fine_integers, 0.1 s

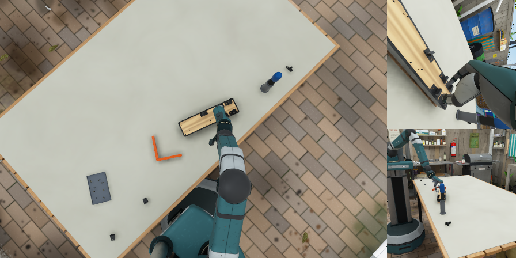R 523 374 92, 40 -15 -90, 36 93 1, 18, tips 15 24 124, 15 69 125, 7 44 74. Base. Camera 258 330 1386, 8 7 -99, 71 -70 1
52346,37430,9220,4953,26593,-991,1772,1495,2360,12399,1507,6911,12535,654,4353,7422,0,0,0

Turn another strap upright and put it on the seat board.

52257,37518,9343,5156,26695,-986,1820,1513,2288,12394,1497,6910,12536,650,4363,7443,-21,0,3
